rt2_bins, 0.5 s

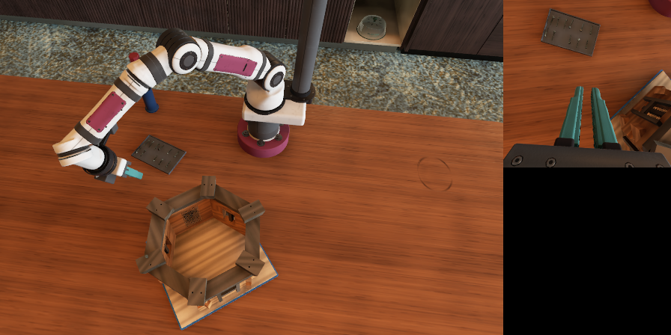R 278 -313 151, -35 13 -93, 19 98 6, 12. Camera 707 46 936, -53 -6 -85, -12 99 0

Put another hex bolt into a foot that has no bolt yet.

0 71 111 79 136 195 121 217
